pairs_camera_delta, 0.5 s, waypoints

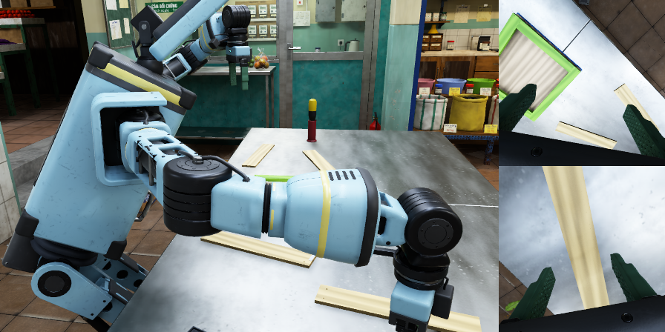R 237 267 604, 3 94 34, 52 -30 80, 71. L -35 -271 1345, 3 94 33, -33 -30 89, 110. Base. Camera 563, -3 -94 -34

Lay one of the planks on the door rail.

R: position x=+3 y=+61 z=+21 grip=-3 | L: position x=+0 y=+0 z=+0 | base forward=+0 left=+0 turn_left=+0.0
